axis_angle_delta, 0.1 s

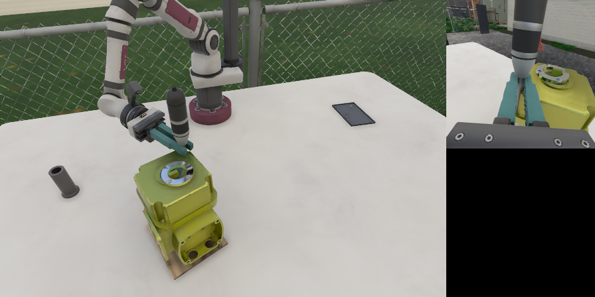R 437 -127 207, 74 65 -15, 66 -75 -1, 10. Camera 866 -125 561, -74 15 -65, 22 97 -4

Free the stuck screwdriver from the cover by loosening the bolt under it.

position: 0.1 0.1 0.0; rotation: -0.13 -0.15 0.98 2.5; gripper: 0.0
